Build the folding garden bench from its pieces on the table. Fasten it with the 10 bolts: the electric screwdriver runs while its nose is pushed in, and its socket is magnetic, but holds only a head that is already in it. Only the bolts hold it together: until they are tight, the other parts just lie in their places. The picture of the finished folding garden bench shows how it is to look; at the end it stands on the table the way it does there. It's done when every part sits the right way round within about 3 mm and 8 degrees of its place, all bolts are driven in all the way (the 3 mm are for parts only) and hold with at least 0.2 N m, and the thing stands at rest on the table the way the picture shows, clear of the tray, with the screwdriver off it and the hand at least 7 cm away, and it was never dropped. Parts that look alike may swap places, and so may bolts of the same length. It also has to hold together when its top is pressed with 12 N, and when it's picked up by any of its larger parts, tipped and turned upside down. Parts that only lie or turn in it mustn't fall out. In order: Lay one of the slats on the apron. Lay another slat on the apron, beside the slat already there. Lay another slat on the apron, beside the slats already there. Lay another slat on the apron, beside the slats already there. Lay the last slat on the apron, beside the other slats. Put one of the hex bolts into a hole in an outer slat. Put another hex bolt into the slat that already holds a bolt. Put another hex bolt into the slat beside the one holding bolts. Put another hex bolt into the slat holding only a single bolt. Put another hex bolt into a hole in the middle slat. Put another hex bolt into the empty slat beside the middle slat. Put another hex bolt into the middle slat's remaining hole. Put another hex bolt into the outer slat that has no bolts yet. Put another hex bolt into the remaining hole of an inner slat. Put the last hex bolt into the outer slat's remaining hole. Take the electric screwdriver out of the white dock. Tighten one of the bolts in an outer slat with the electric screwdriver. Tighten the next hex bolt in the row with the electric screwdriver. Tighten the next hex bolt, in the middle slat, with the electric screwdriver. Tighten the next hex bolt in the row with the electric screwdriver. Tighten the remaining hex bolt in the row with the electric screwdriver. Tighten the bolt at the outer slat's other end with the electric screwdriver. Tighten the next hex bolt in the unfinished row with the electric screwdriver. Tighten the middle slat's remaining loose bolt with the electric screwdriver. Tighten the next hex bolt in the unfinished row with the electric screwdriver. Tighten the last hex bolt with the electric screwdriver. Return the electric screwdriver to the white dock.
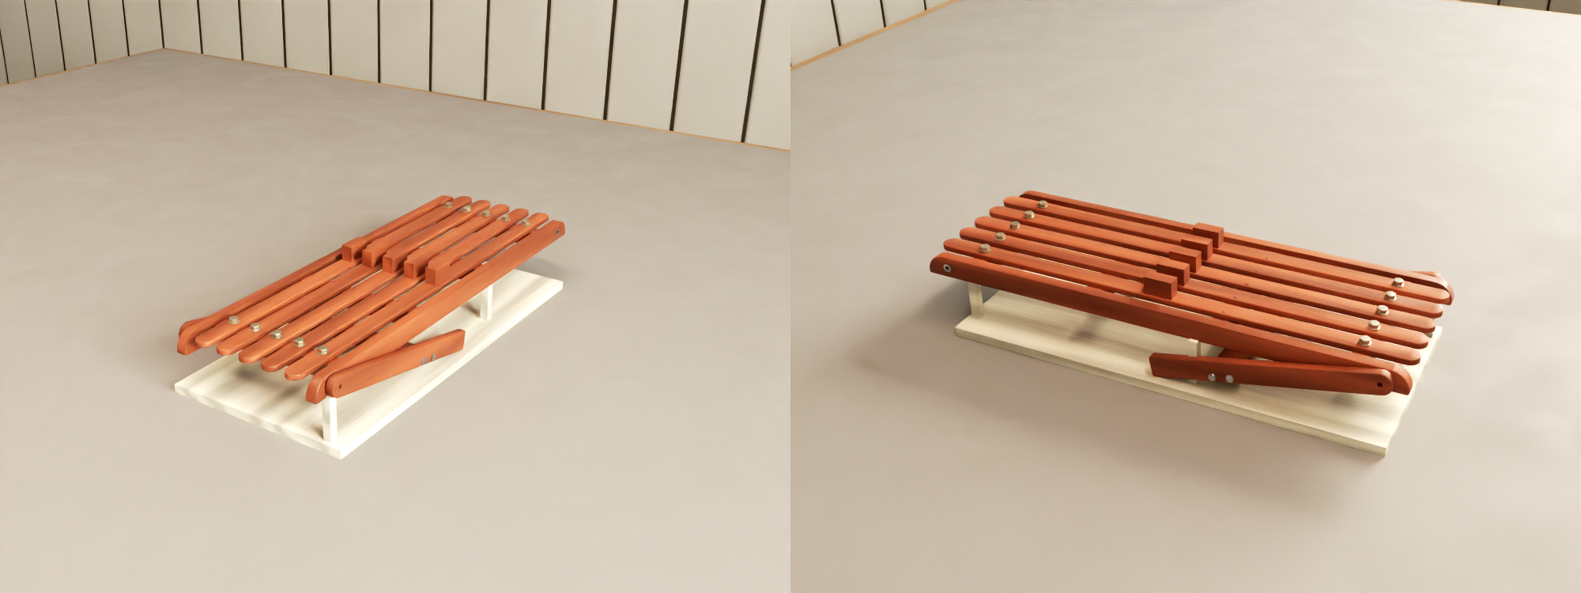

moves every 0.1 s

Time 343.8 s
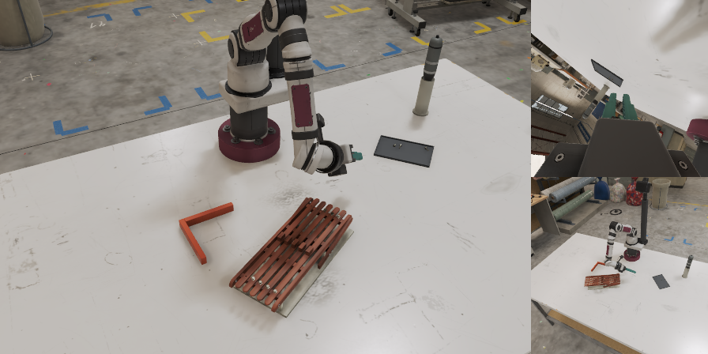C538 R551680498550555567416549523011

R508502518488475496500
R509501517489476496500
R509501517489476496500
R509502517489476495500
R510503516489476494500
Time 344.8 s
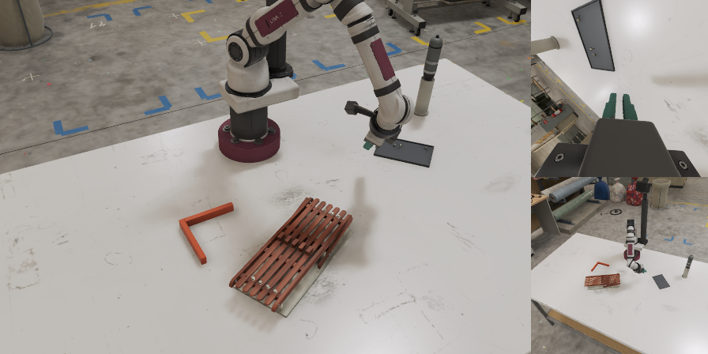C538 R563683513499580560450552430011

R512504515491476492500
R512504515491476492500
R511503515491475492500
R511503514492475492500
R512504514492476492500
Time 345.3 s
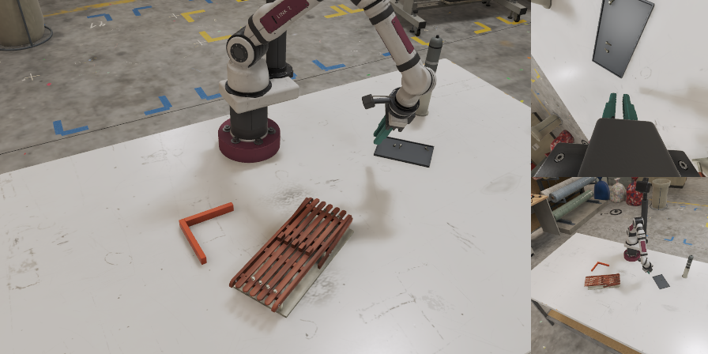C538 R570684520487589543491542410011

R512505514492476491500
R512505514493476491500
R513505514493475491500
R514505514493475491500
R515506514493476491500
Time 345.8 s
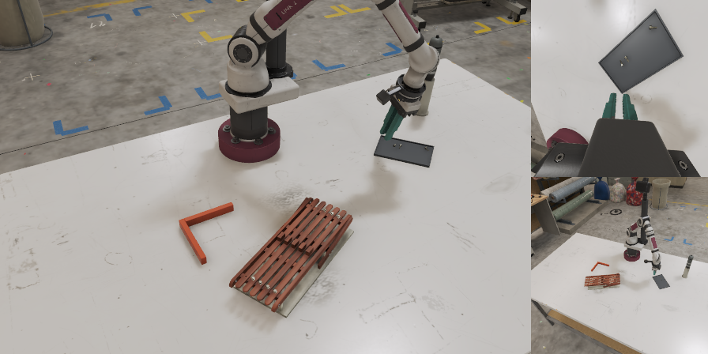C538 R579687528486597520544524414011

R515507513494476490500
R514507513494476490500
R514506514494477491500
R512505512495481492500
R510506511497484493500
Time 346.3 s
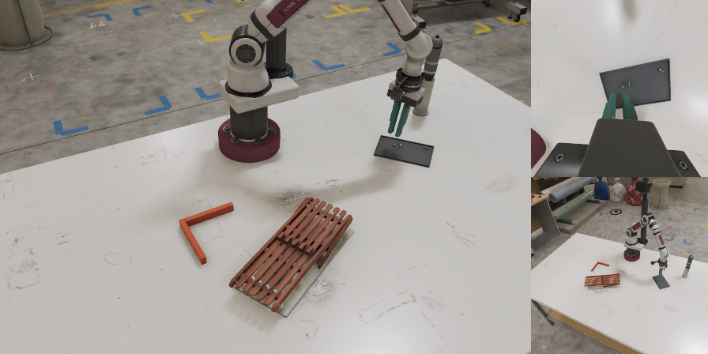C538 R588690536497600505579506439011

R507507508498488495500
R504509505498493497500
R502508503499496498500
R501504501
hold
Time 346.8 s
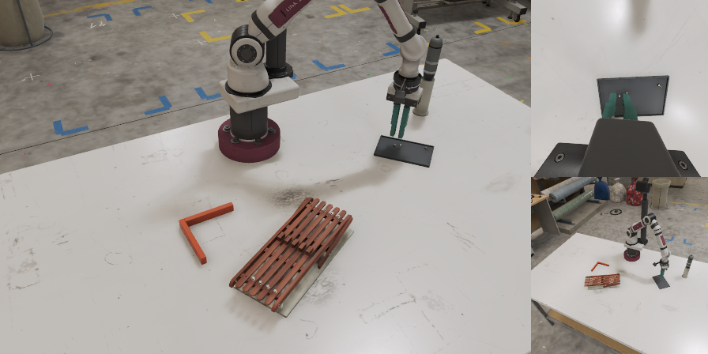C538 R590693539501600502587500450011

hold
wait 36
R500501499
R498504496
R496507493
R495510491500501500500
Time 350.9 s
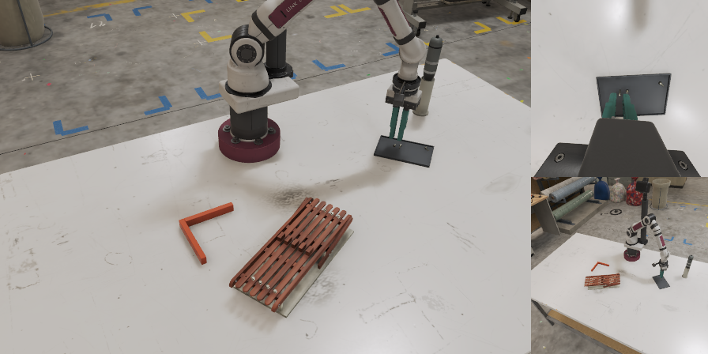C538 R589695537502600502586500450011

R495511490
R496511493
R497510496
R499508498
R500505499
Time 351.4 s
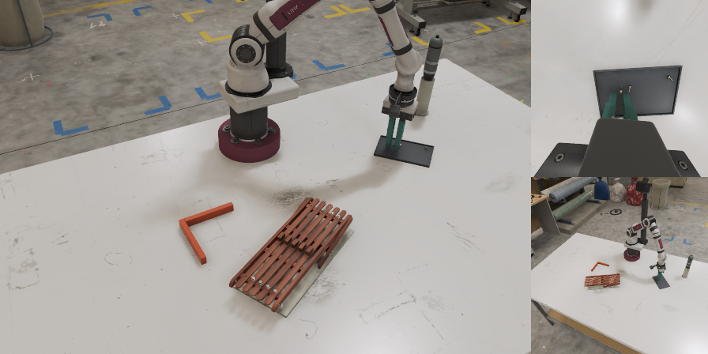C538 R587700534501600502586500449011

R500502500
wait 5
R500500500
R501500501
R502500503
R502500504
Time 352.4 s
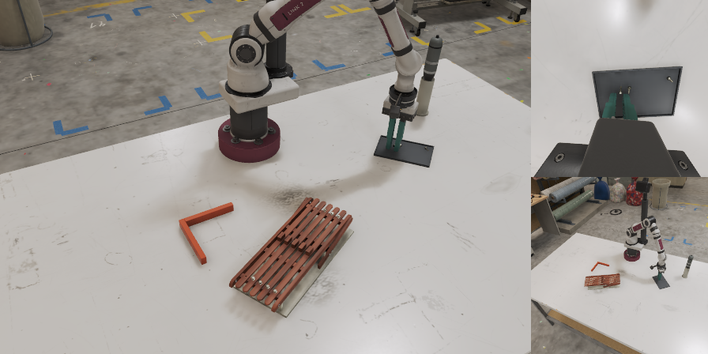C538 R588701535501600502586500449011

R502500504
R502500503
hold
hold
R500501500
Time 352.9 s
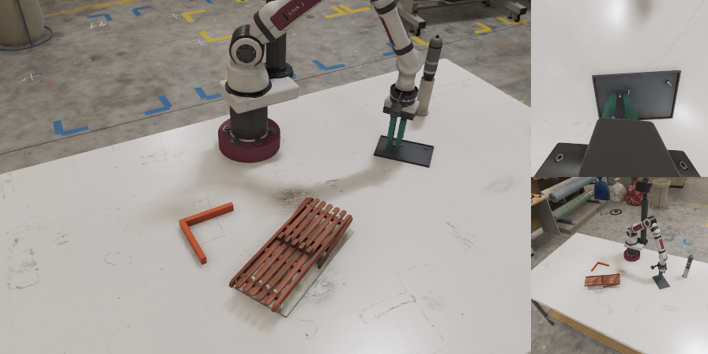C538 R588701536501600502586500449011

hold
hold
hold
R500501500500500500489
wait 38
R500498500500501500500
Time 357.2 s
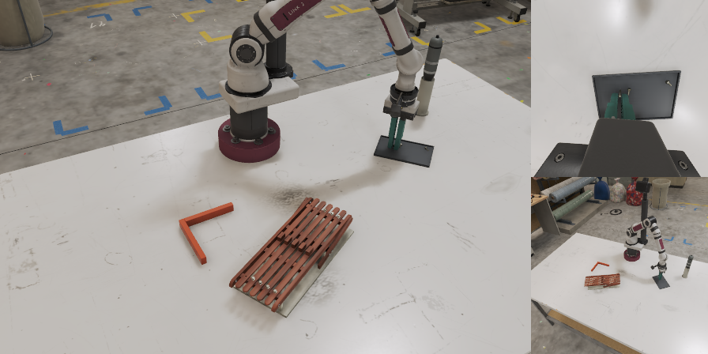C538 R588701536501600502586500449006

R498489498500502500500
R495480495501505501500
R489480489502513503500
R484485482503521505500
R480489479504524506500
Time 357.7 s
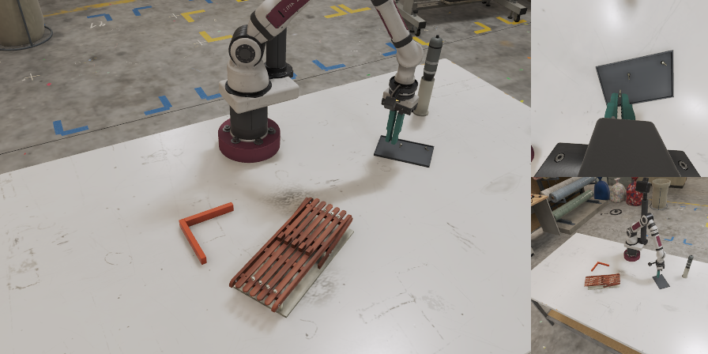C538 R584693531499600505575504434006

R479491479505525506500
R480492478505526505500
R480493478504526506500
R480493478505526506500
R481494478505526506500
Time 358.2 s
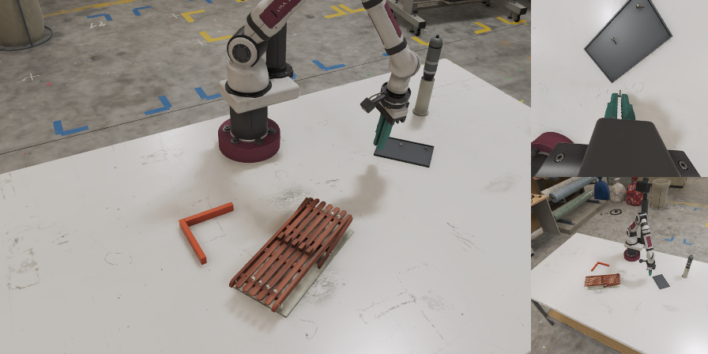C538 R571689519495598517535517408006

R482494478505526505500
R482494478506525505500
R481494478506525505500
R481494478506525505500
R481495478507525505500
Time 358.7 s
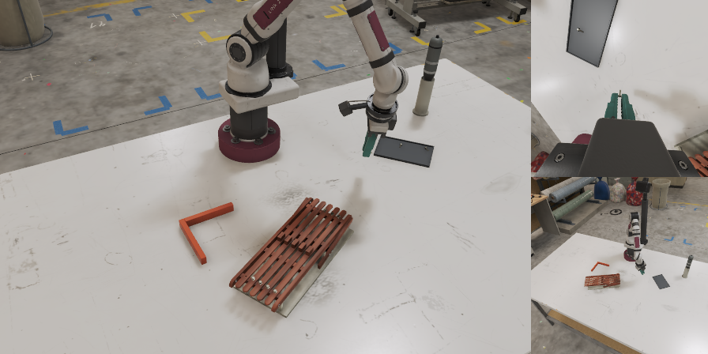C538 R560685507499595530487530405006

R482495478507526505500
R482496478507526505500
R481496478507525505500
R481496478508525504500
R482496478508525503500
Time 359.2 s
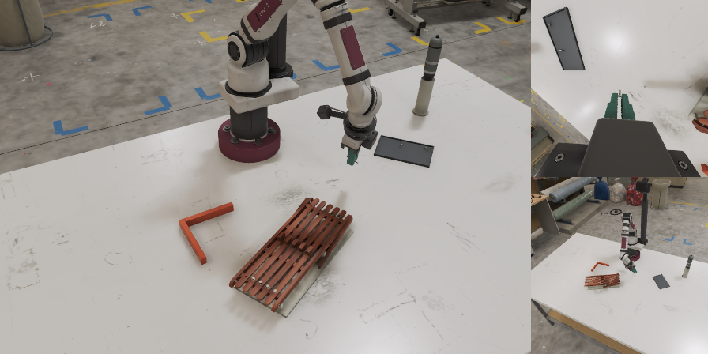C538 R549683496510590542443540428006

R482496478508525503500
R482496477509525503500
R483497477509524503500
R483498477509524503500
R483497476510525502500
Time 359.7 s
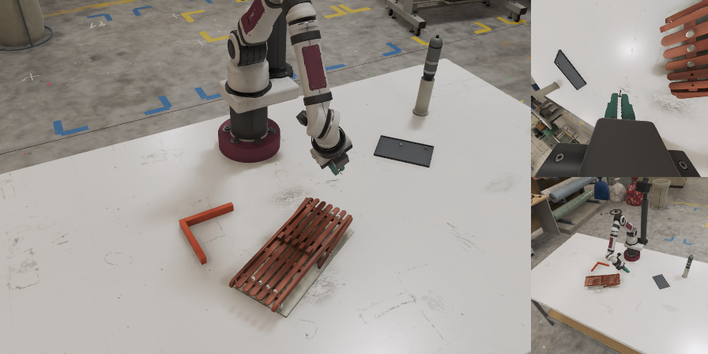C538 R538681485528583548417546469006

R483497476510525501500
R483497476510524501500
R483498476510524500500
R482498474510524500500
R482498474510524499500
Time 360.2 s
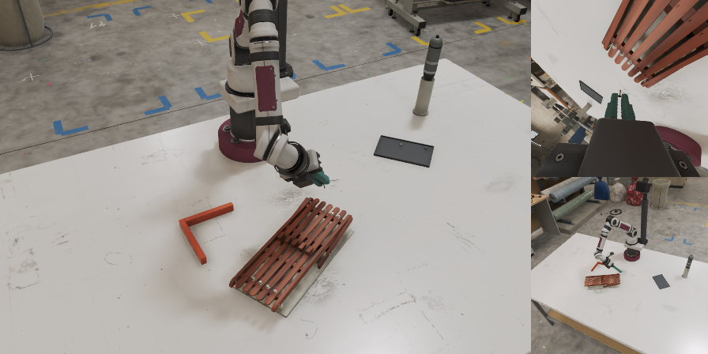C538 R528680473550574545414548519006

R482498474510524499500
R483497473510524498500
R483498473511524497500
R482499472511524497500
R483499471510524496500
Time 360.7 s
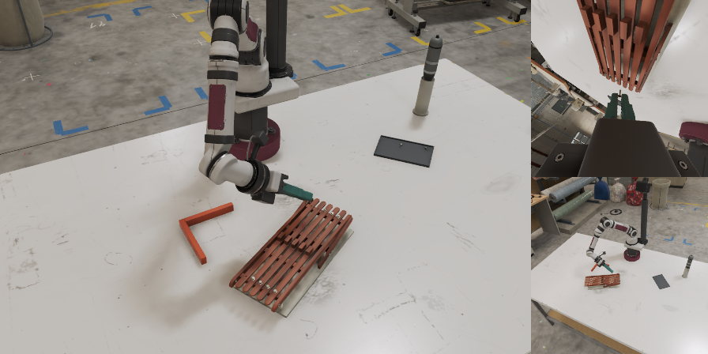C538 R518679460571562532435543563006

R484499471510524495500
R482500471510524494500
R481500470510525494500
R480501470510524493500
R480501470510524493500
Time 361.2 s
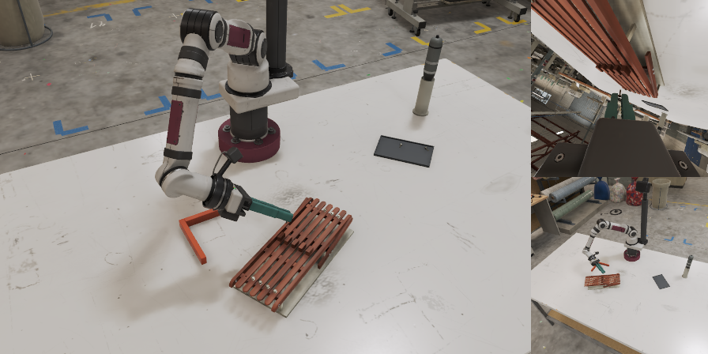C538 R509678445587549507475532591006

R479501470509524492500
R479501469509524491500
R479501469509523490500
R479501469508523490500
R480503470506522490500
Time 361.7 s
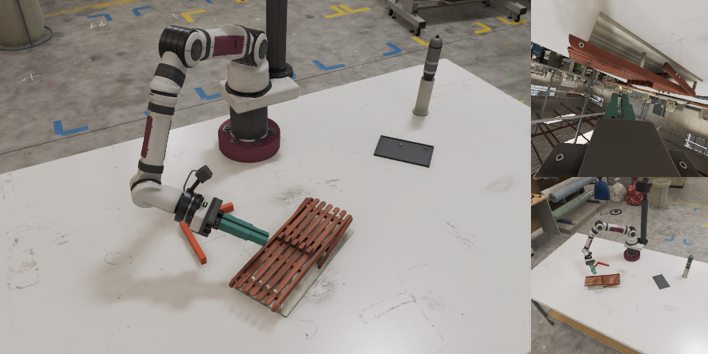C538 R498678429591534475520516597006

R482505472505521490500
R485506477505517492500
R488508482504513493500
R494511489502508496500
R498512495500504499500
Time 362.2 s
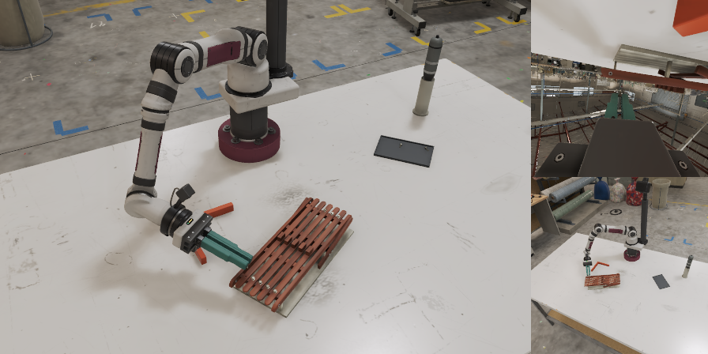C538 R491682418585524453547504588006

R500508499500502500500
hold
hold
hold
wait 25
R499502499
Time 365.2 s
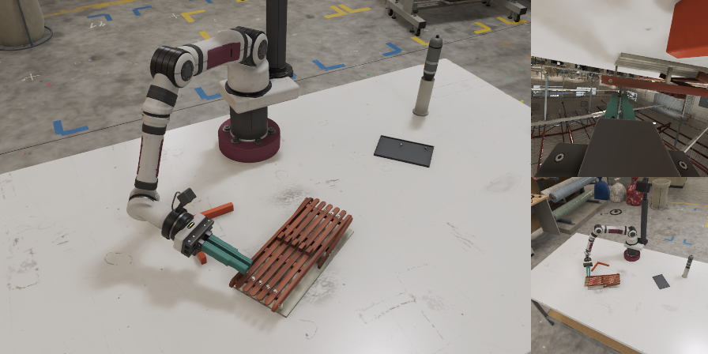C538 R491684418584524452549504587006

R498503498
R498503498
R499502499
R500502501
R500502501
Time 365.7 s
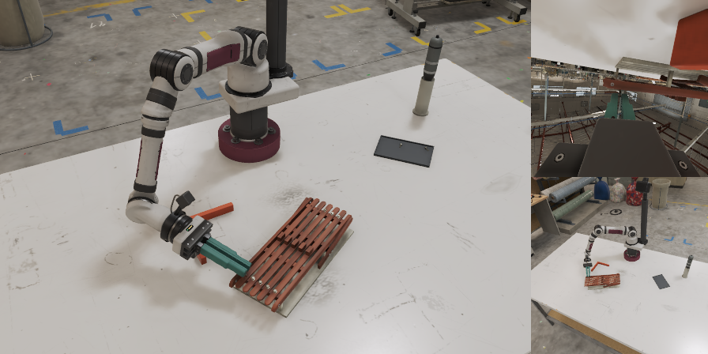C538 R490686418584524452549504587006

R500502500
hold
R500501500
R500501500
R500502500
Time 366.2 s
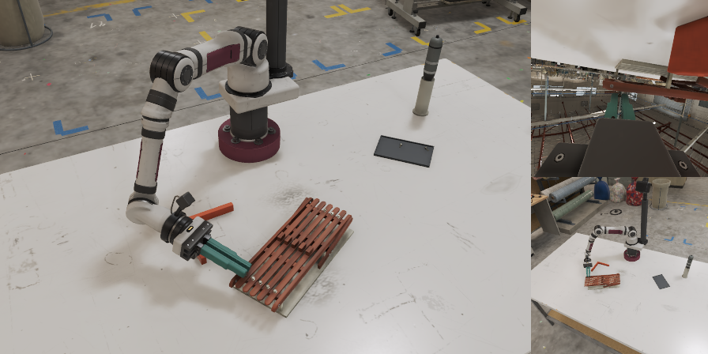C538 R490686418584524452549504587006

R500503500
R500500500500500500500
hold
hold
hold
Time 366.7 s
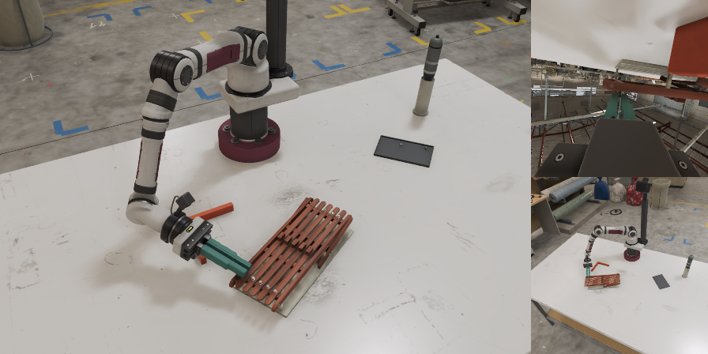C538 R490686418584524452549504587006

hold
hold
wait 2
R500500500500500501500
hold
R500501499
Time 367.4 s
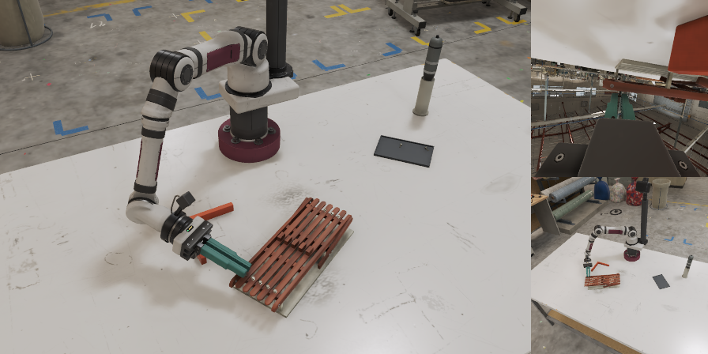C538 R490686418584525452549504587006

hold
R500501501
hold
R500500500
R500500499
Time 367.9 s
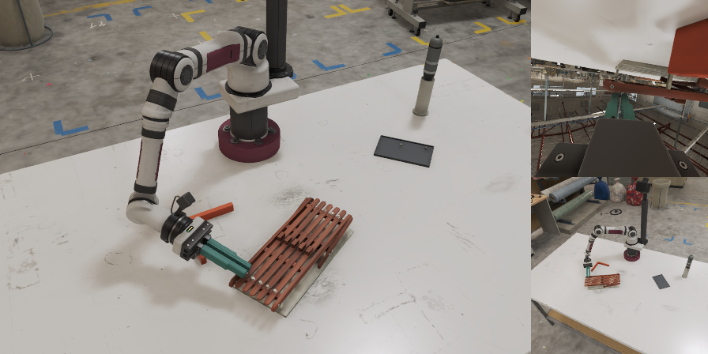C538 R490686418584525452549504587006

hold
hold
R500501500
R499502500
R499502500
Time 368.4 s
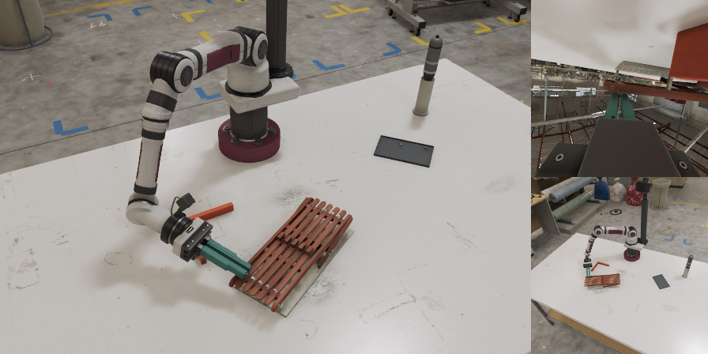C538 R490687417584524452548504587006

hold
R500501500
R500502500
hold
hold
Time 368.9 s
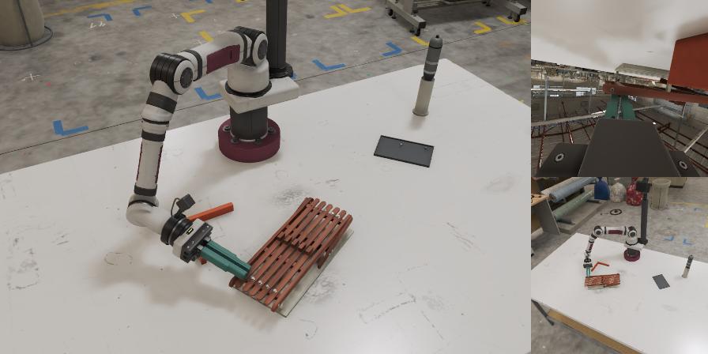C538 R490688417584524452549504587006

hold
hold
hold
hold
hold
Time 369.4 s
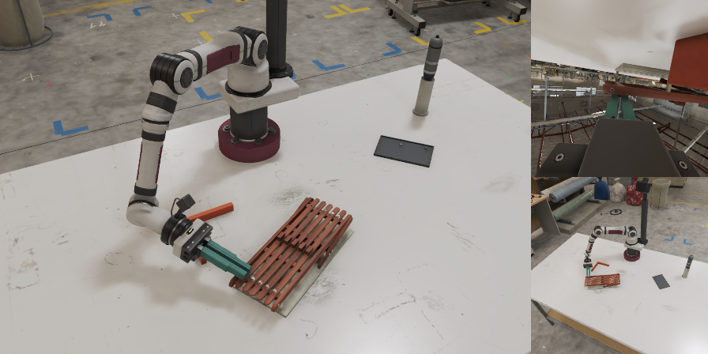C538 R490688417584524452549504587006

R500501500500500500514
R500501500500500500505
hold
hold
hold
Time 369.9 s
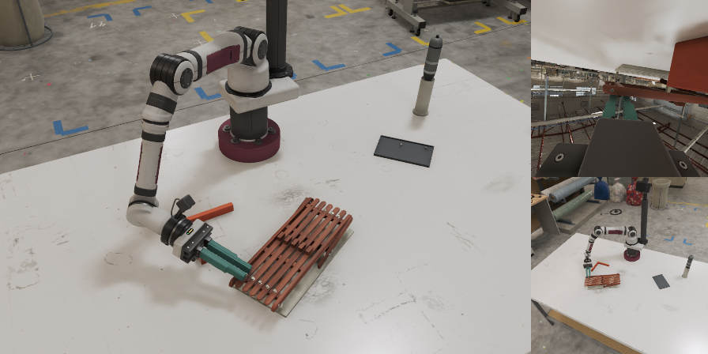C538 R490688417584524452549504587011

hold
hold
hold
hold
hold
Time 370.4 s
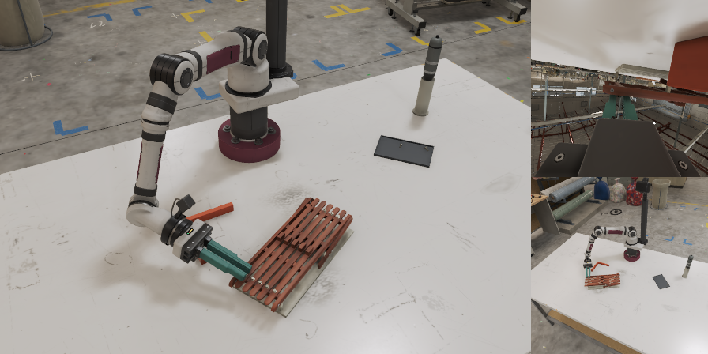C538 R490688417584524452549504587011

hold
hold
hold
hold
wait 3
R500499500
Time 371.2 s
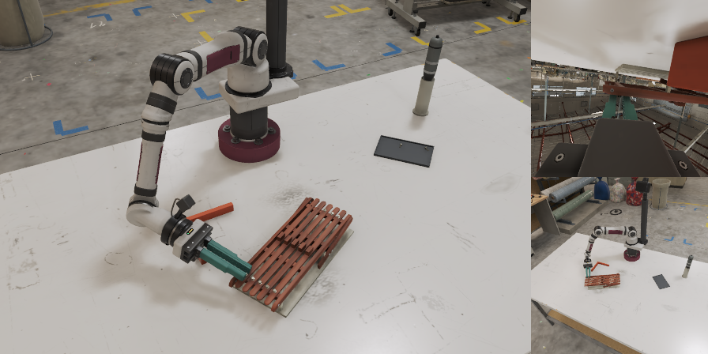C538 R490688417584524452549504587011

R500496500
R501492501
R505487506499498502500
R511484513499496504500
R521487525498493507500
